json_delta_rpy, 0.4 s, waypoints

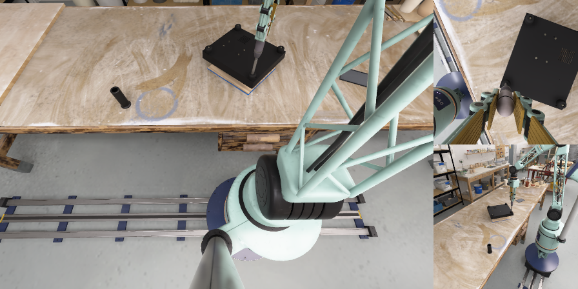R 491 -214 304, 1 2 -100, 57 -82 -1, 30. Base. Head -26 65. Camera 34 183 653, 38 -19 -91, -44 -90 0

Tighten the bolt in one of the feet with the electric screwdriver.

{"arm": {"position": {"x": -0.6, "y": 0.3, "z": -3.6}, "rotation": {"roll": -0.1, "pitch": 0.0, "yaw": 0.0}, "grip": 0.00}}
